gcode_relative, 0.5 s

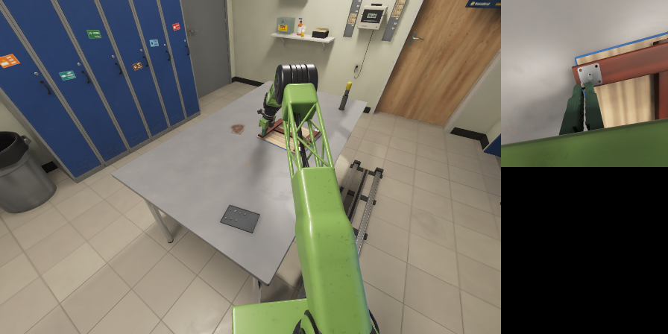R 1111 7 34, 13 14 -98, 73 -69 0, 6. Base. Head -5 42. Camera 23 187 748, 74 -7 -67, -9 -100 0

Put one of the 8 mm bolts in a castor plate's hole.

G91 G1 X-1.1 Y-2.5 Z-3.1 A0.0 B0.0 C0.0 S0.0
